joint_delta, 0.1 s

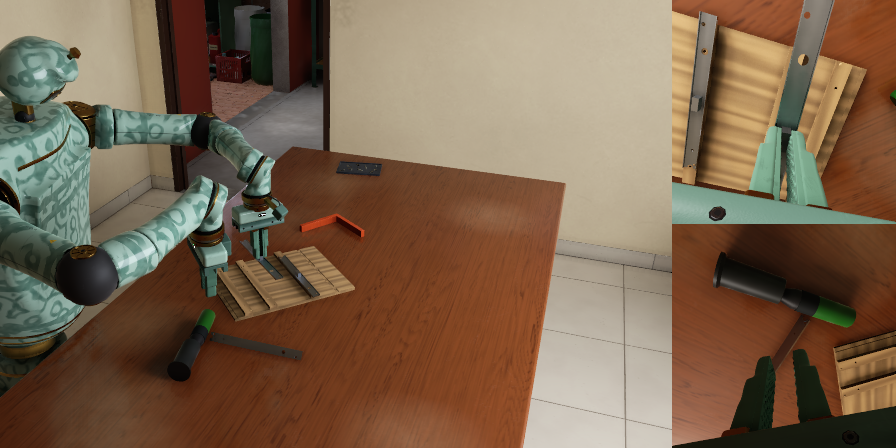R joints 98 36 -86 106 128 -106 -107, 472 -116 172, -7 13 -99, -50 85 14, 17. L joints 91 28 -85 90 117 -110 -140, 538 121 123, 0 -1 -100, -84 -54 0, 7. Torso joints 260. Base. Camera 792 -1332 937, -5 89 -45, 100 6 1

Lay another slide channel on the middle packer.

R528505469528487465542500 L495494499493495495477493
